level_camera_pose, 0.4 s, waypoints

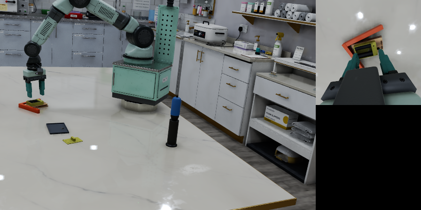R -549 529 1757, 5 100 3, 70 -6 72, 54. Camera 598, 3 29 96, 100 -10 0
R363632689505600503570494572054

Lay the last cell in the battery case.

R361630727503600505589495545054
